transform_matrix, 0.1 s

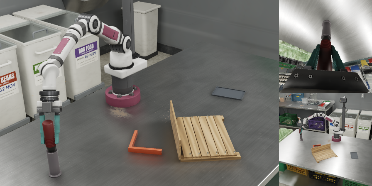R 219 -581 150, 30 -35 -89, 76 65 0, 37. Camera 1293 -1259 952, -61 65 -45, 74 67 -3
matrix: -0.576 0.759 0.303 0.219 0.674 0.651 -0.350 -0.581 -0.462 0.003 -0.887 0.150; gripper: 0.037

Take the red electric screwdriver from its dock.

matrix: -0.576 0.759 0.303 0.219 0.674 0.651 -0.350 -0.581 -0.463 0.002 -0.886 0.165; gripper: 0.000
